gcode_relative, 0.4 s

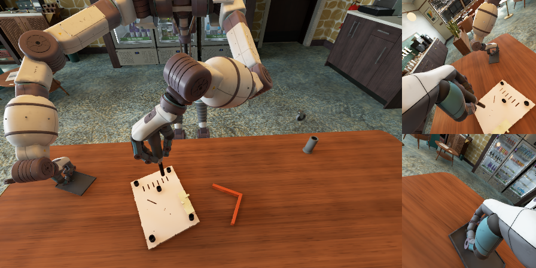R 601 -565 762, 0 0 -100, -99 -17 0, 0, tips 24 50 132, 28 67 135, 9 53 86. L 753 -77 1077, 6 6 -100, -27 96 5, 17, tips 24 -38 152, 35 -80 154, 9 -71 152. Base. Camera 1112 38 1487, -73 3 -68, 5 100 -2

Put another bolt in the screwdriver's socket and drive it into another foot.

T1 G91 G1 X-0.2 Y-0.2 Z10.3
T1 M100 (thumb) -0.7 -1.6 0.2
T1 M100 (index) -1.0 1.2 1.1
T1 M100 (middle) 0.0 0.7 -1.1
T2 G91 G1 X0.0 Y0.0 Z0.0 A0.0 B0.0 C0.0 S2.5
